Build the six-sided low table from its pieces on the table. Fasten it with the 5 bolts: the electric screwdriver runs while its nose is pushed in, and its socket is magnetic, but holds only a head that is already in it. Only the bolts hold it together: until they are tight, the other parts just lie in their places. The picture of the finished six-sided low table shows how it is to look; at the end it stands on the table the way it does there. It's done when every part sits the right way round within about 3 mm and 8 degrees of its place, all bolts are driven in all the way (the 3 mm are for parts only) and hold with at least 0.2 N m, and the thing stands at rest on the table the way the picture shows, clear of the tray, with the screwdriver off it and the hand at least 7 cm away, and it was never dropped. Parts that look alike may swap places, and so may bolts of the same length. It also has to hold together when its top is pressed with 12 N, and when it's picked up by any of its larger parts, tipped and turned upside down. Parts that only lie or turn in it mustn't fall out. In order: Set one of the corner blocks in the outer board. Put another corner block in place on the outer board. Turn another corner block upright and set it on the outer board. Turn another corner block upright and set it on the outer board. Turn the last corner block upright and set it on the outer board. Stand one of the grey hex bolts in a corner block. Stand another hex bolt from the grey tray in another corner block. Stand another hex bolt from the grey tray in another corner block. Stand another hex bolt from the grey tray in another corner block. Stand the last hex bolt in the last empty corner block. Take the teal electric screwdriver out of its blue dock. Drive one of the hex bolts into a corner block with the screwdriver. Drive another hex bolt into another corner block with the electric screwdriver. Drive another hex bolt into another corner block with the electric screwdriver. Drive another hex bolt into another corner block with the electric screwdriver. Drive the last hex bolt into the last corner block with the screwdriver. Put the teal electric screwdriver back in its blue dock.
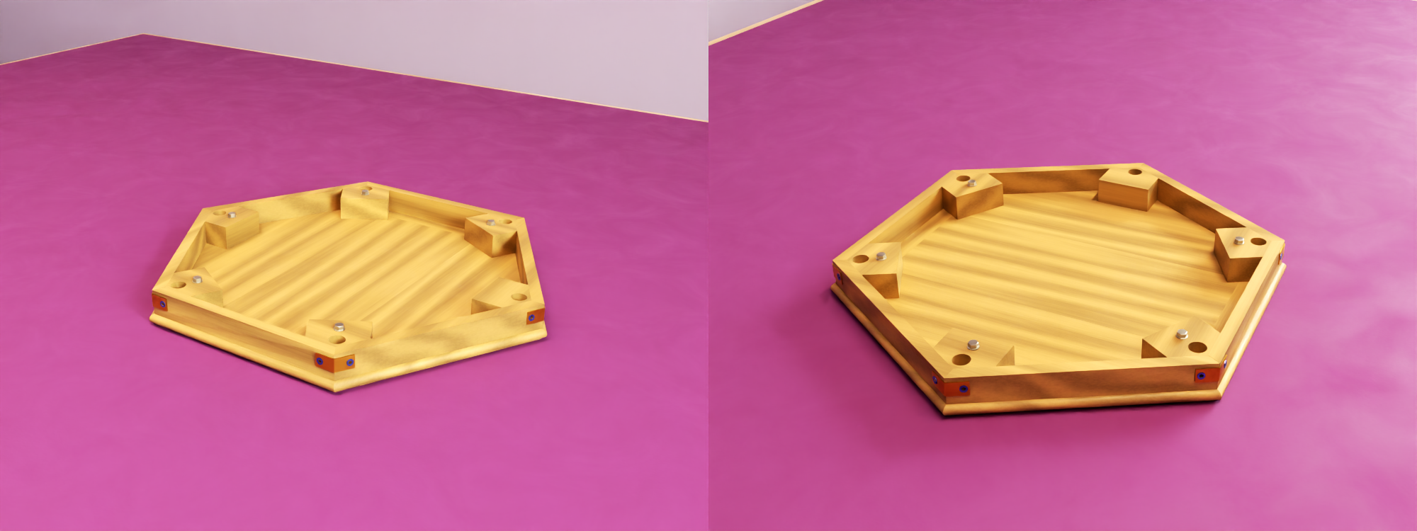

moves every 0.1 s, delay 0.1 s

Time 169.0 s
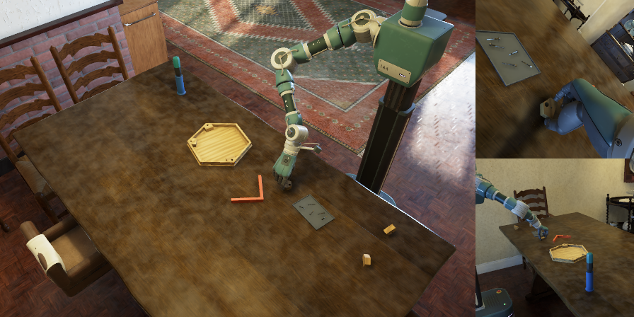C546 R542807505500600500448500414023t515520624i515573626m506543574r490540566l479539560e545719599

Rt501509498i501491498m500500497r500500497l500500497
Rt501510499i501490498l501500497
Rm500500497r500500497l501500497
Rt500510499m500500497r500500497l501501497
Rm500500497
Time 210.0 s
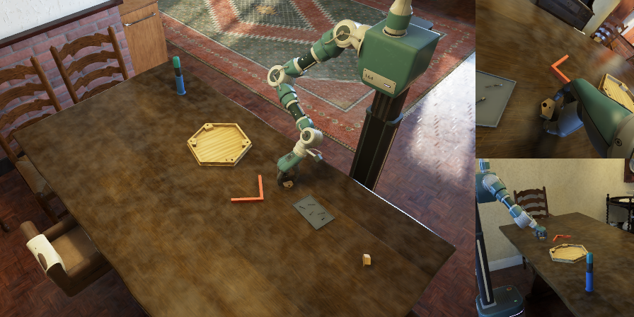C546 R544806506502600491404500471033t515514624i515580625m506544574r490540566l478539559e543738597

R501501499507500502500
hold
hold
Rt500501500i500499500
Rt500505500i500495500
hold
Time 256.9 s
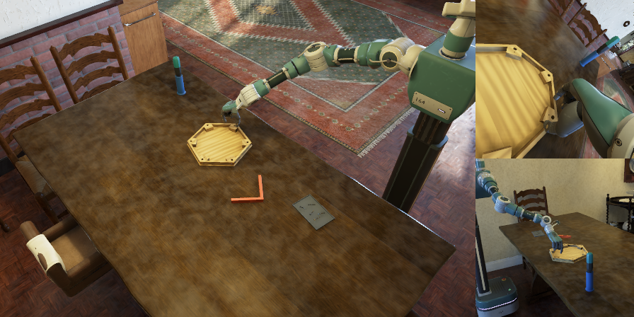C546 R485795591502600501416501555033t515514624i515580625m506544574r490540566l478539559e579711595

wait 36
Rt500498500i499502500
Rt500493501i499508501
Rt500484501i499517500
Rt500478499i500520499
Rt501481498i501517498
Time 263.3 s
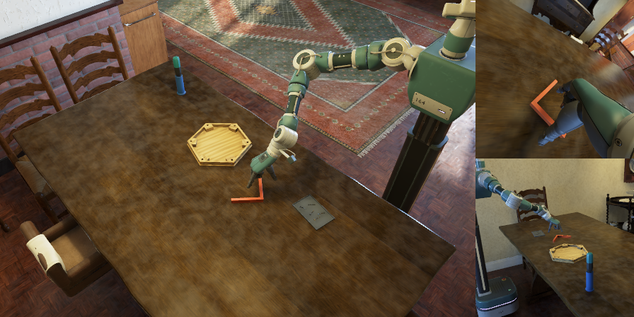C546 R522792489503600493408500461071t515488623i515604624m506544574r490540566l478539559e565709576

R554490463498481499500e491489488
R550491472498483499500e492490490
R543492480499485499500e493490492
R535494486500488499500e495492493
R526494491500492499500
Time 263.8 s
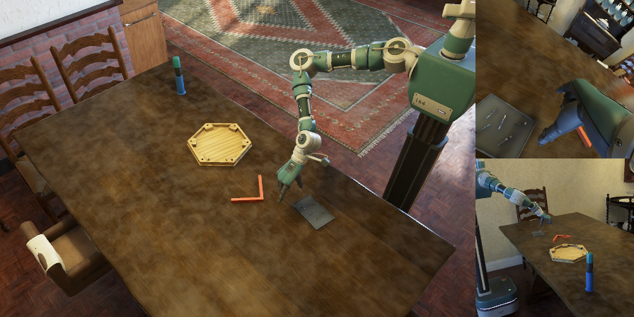C546 R546788475506600492423500436071t515488623i515604624m506544574r490540566l478539559e561704570

R518497495499495500500e497495497
R511499498500497500500
hold
hold
hold
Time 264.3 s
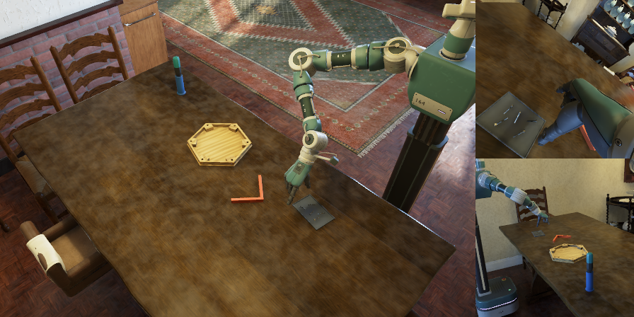C546 R550787474507600493426500432071t515488623i515604624m506544574r490540566l478539559e560703569

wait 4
R501504500t500506501i500496501
R502516499499500500500t500512501i500490501
R502526499t500514501i500488500
R502529500t500511501
R501523500i500491491
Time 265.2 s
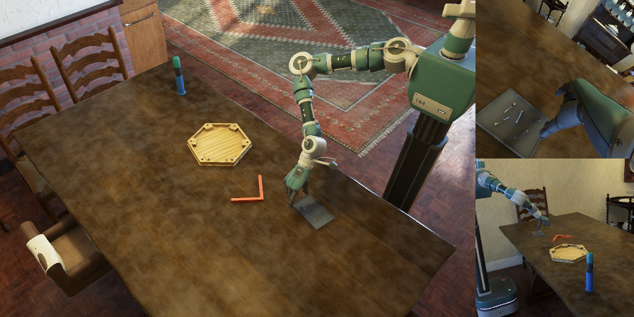C546 R551796474507599492426500432050t515503626i515591625m506544574r490540566l478539559e561708567

R502511500t500501497i500488483
R501502500t500505493i501489484
Rt500510486i501491490
Rt500511484i501490497
Rt500510488i501489500
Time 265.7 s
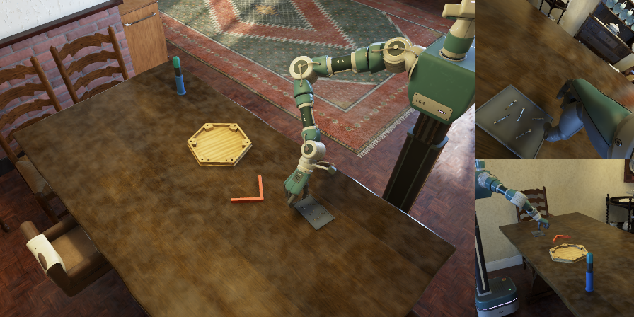C546 R551799474507599492426500432031t516513613i516574608m506544574r490540566l478539559e561710566

Rt501510494i502488500
Rt501510498i500495500
Rt502511499i501495500
hold
Rt500507500
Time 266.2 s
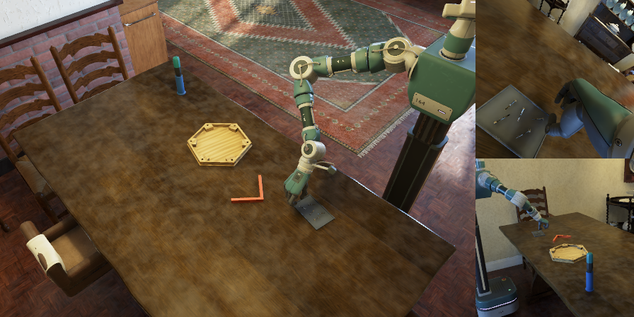C546 R551799474507599492426500432010t518528607i518562608m507544574r490540566l478539559e561710566

Rt499498499i500496498m500500499
Rt500503497i501492496m500500497r500500498l501500498
Rt501509495i502488493r500500497
Rt501513495i502488494m500500497l501500497
Rt500497502i499507503m500500502r500500502l500500502
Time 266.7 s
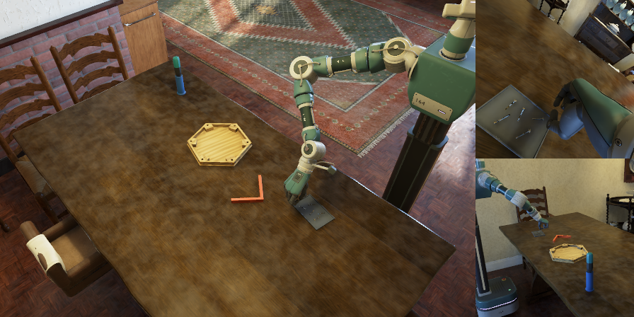C546 R551799474507599492426500432000t518537602i520551602m507544571r490540563l479540557e561710566

Rt500496504r500500502l500500502
Ri498510505r500500502
Rr500500501l500500501
hold
Rt500499500
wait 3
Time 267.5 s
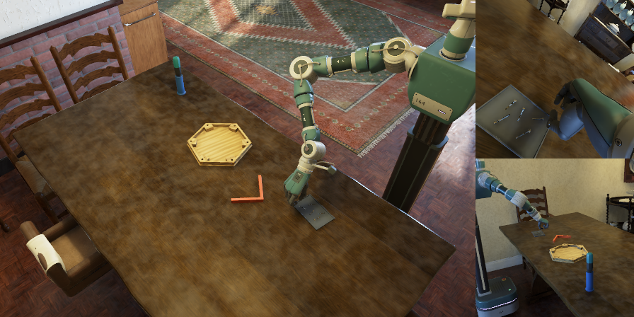C546 R551799474507599492426500432005t518533606i518561608m507544574r490540566l479539559e561710566

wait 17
R504503502500498500500
R507508505500494500500
R510513508500491500500
R512515510500489500500
R513515511500489500500
R511514510500490500500
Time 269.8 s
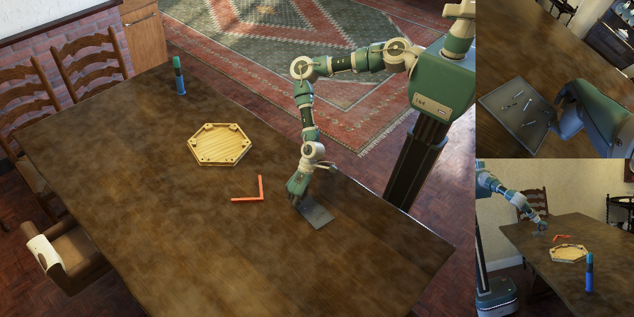C546 R555805477508599493436500423005t518533606i518561608m507544574r490540566l479539559e562711568

R508509506500493500500
R504503502
R502500500
hold
hold
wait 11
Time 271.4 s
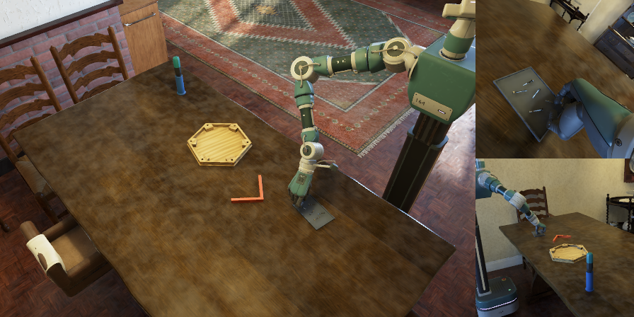C546 R557808479509599494443500418005t518533606i518561608m507544574r490540566l479539560e563711569

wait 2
R505500500
R512501499
R517501499
R518501499
R514503499
R511506499500500499500
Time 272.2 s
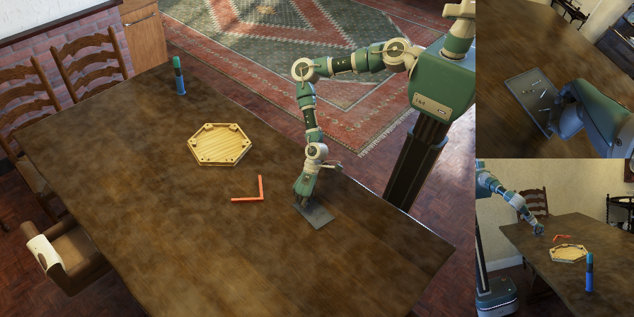C546 R563809479509599494443500418005t518533606i518561608m507544574r490540566l479539560e564714569

R506506499e500503496
R503506499
R502504500
R502502500
hold
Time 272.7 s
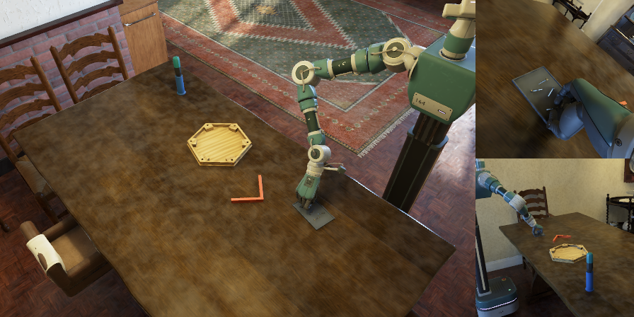C546 R565812478510599494443501418005t518533606i518561608m507544574r490540566l479539559e564715568

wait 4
R501500500
hold
R501501500
hold
Rt500503499i500497499r500500499l500500499
R501501501t500505498i501495498m500500497r500500497l500500497
Rt500506498
Rm500500497r500500497
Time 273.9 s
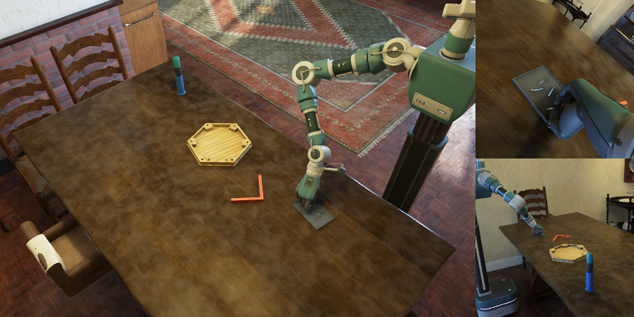C546 R565812479510599494443501418000t518536605i519557606m507544572r490540564l479539557e564715568

Rt500503499i500498499m500500497r500500497l501501498
Rm500500497l501501498
Rt500502500i500498500m500500497r500500497l500501498
Ri500498500m500500497r500500497l500500498
R501500499t500502500i500498500m500500497l500500498
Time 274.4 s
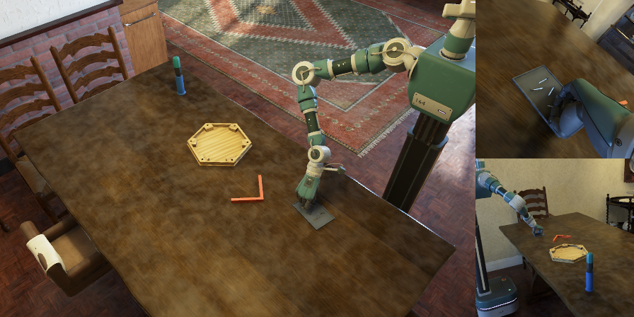C546 R565813479510599494443501418000t518540604i519555605m507544568r490540560l479540554e564716568

Rm500500497r500501497l500500498
R501501500t500501500i500499500m500501498r500501499l500501498
Rt500498502i500502502r500502499l500501499
Rm500500503r500501503l500500502
R501500500t500499501i500501501m500499505r500500504l500499504
Rt500502500i500499500
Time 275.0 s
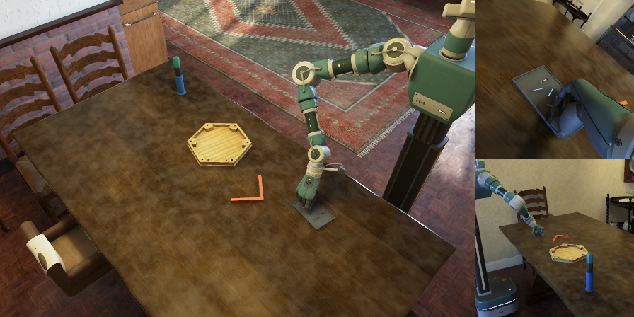C546 R565812478510599493443500418000t518540605i519554606m507544567r490541560l479541554e564716568

Ri500498499m500500501r499500500l500500501
Ri500498500m500500498l500500499
Rr500501498
hold
Rt500502499
hold
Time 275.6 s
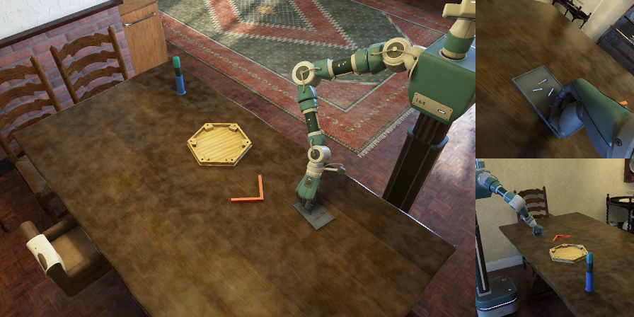C546 R565812478510599493443500418000t518540605i519554606m507544567r490542559l478540554e564716568

Ri500498499
R502500501
hold
hold
hold
Re541542530
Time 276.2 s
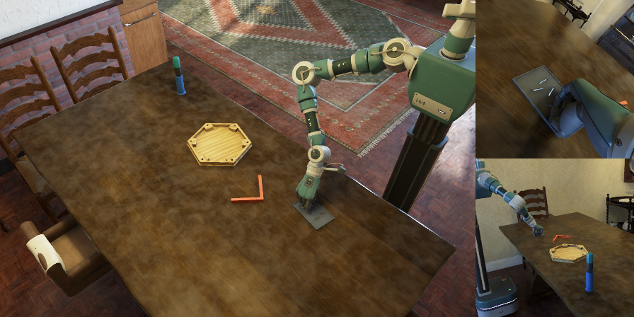C546 R565812478510599494443500418000t518540605i519554606m507544567r490542559l478540554e564716568

hold
Rl500500499
R498501505500501501500t500503499i500497499m500501499r500500499l500501499
R499498499m500501498r500500498l500501498
R501495498
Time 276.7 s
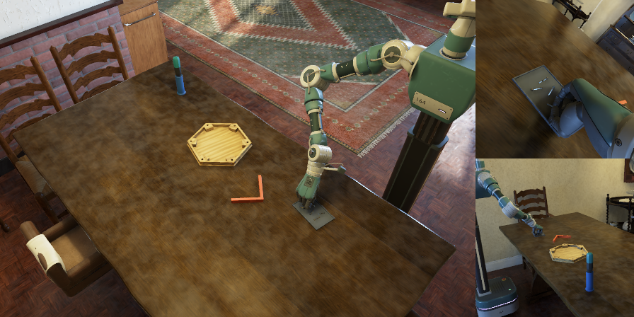C546 R565812479510599494442500418000t518541605i519554607m507544566r490542558l478541553e575726576

R501488500
R500481501t501504498i501496498
R493479508m500500499r499501499
R483483517m500500498l500501499
R476487523
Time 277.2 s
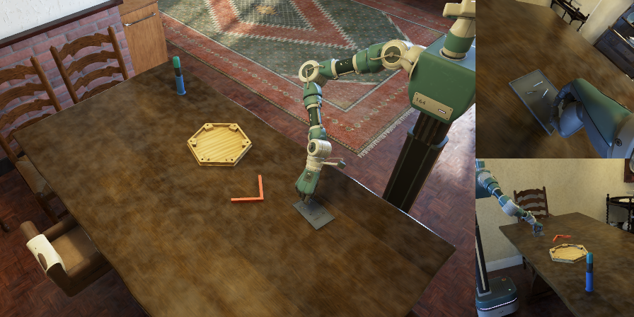C546 R562804482509599493442500418000t518541605i519553607m507545564r490543557l478541552e573720580

R475490524r500500499
R478493521
R483494517
R490496511
hold
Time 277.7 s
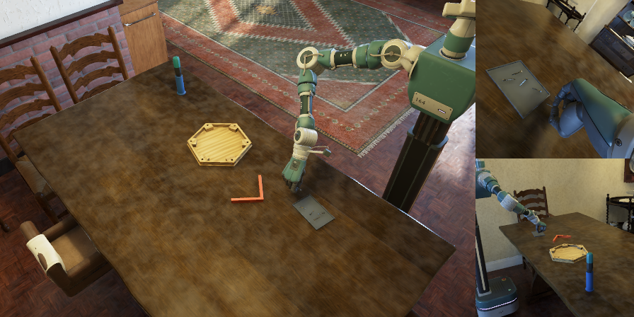C546 R551801492510599493442500418000t518541605i519553607m507545563r490543556l478542551e571710586

hold
hold
R501499500
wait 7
R501499500
R495494504502500503500
R487487510504500506500
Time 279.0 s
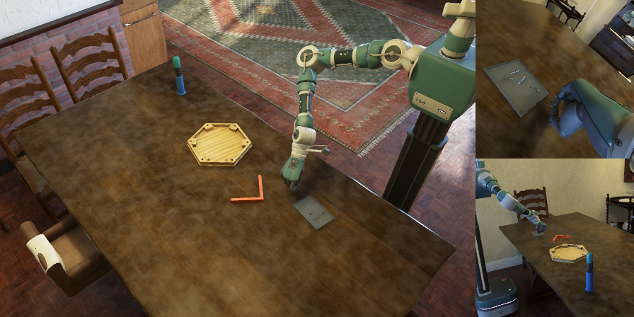C546 R550800492509599494442500418000t518541605i519553607m507545563r490543556l478542551e571709586

R480481514506501508500
R477478516507501508500
R476478518507501509500
R474480520507501509500i500495497
R474486519507501509500
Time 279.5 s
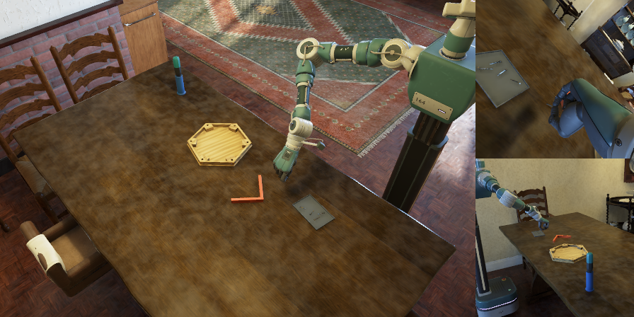C546 R538790501495600505441501419000t518541605i519553607m507545563r490543556l478542551e571701590

R475490517507501509500i501495497
R477493516507501510500
R479495515508501510500
R480497515508501509500
R479498515507501509500
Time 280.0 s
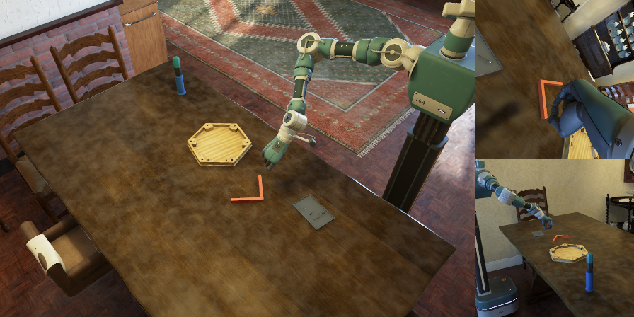C546 R524786511479596518439502420000t518541605i519553607m507544563r490543556l478542551e571699591

R478500516507501509500e498498498
R477501516507501509500
R477500516508501510500
R478501516508501510500t500504499
R479501515507501509500
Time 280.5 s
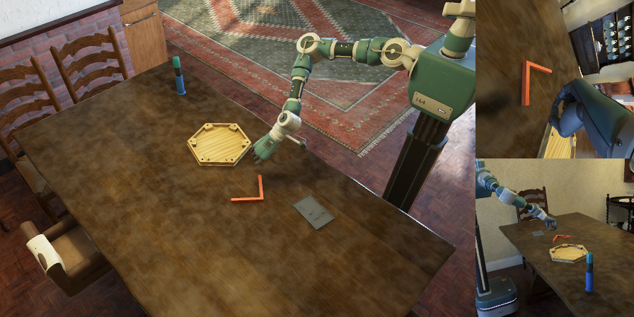C546 R511786520464588532438502422000t518541605i519553607m507544563r490543556l478542551e570700590

R480501515507501509500
R479502516508501509500
R478504516508501509500
R476506517507501509500
R474508519507501509500
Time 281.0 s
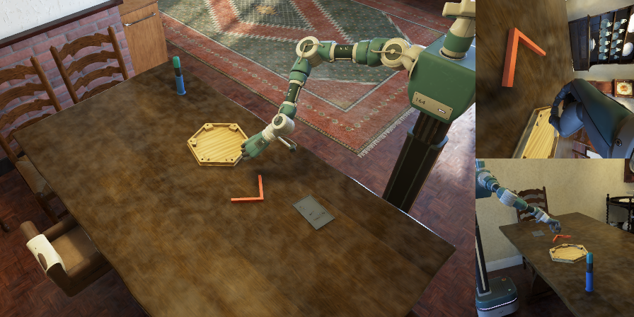C546 R498788529452576543436503423000t518541606i519553607m507544563r490543556l478542551e570703588

R474509519508501509500
R476510517508501509500
R481511514507500509500
R485510511507500508500
R489511509505501505500
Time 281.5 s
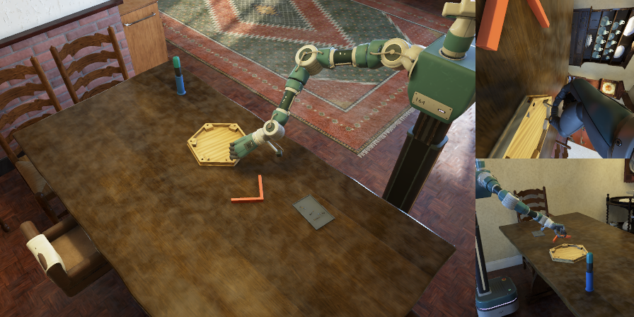C546 R485793538442561553434503425000t518541606i519553607m507544563r490543556l478542551e570711583

R491513507e498510489
R494514505500500501500
R498512502
R502508500
R502502500
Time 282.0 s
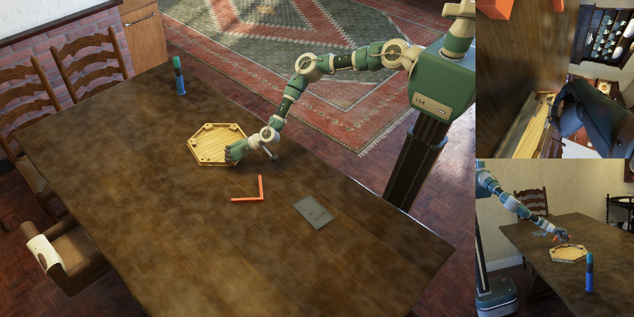C546 R481800541440558556434504425000t518541606i519553607m507544563r490543556l478542551e569715579

hold
hold
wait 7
R503501500
R504503499
R504504499
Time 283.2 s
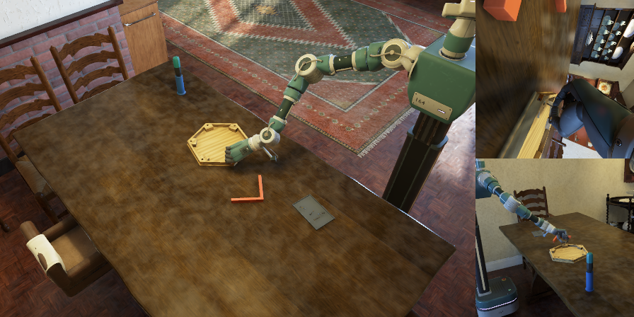C546 R482800541440558556434503425000t518541606i519553607m507544563r490543556l478542551e570716578

R503504498
R503504498
R503504498
hold
R502500500
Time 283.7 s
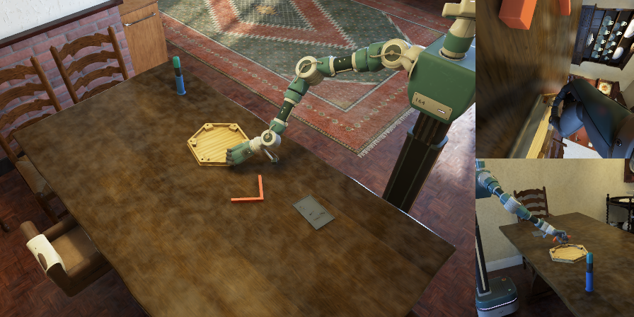C546 R483803540440558556434503425000t518541606i519553607m507544563r490543556l478542551e570717577

hold
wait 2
Rt500502499i501496498
Rt500501499i500499499
Rt500499500i500501500
Rt500499500i500502500
